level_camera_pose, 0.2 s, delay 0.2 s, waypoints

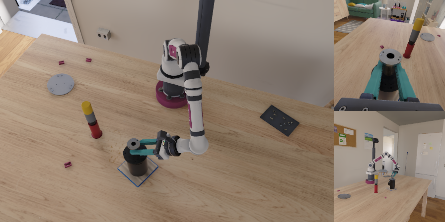R -120 942 507, -89 42 19, 21 0 98, 27. Camera 1118, 0 82 58, 100 1 0
R470735377411542519521500598027

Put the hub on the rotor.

R470736377412543519520499598001
